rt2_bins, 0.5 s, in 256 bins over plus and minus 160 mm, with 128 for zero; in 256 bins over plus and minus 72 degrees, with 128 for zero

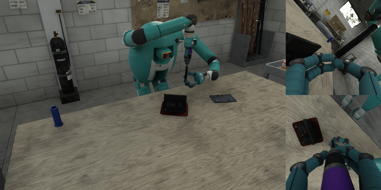R 441 -2 270, -4 1 -100, -70 72 4, 21, tips 0 -20 145, 12 16 146, -12 20 145. L 435 -5 132, -4 -100 3, -68 5 73, 0, tips 0 5 128, 12 -6 130, -12 -3 130. Base. Camera 1411 -722 664, -81 35 -47, 41 91 -3

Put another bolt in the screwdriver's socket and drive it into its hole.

0 129 128 128 128 128 108 243 128 128 128 128 128 128 128 128 128 128 128 128 128 128 128 255 128 128 128 128 128 128 128 128 128 128 128 128
